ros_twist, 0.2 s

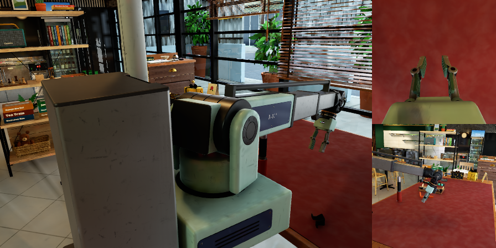R 772 255 92, -41 -4 -91, -10 99 0, 36. Base. Camera -268 -458 593, 46 83 -31, 87 -50 -4

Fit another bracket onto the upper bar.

twist: {linear: {x: 0.000, y: 0.000, z: 0.000}, angular: {x: 0.00, y: 0.00, z: 0.00}}
gripper: {position: 0.036}
cmd_vel: {linear: {x: 0.003, y: -0.086}, angular: {z: 0.00}}
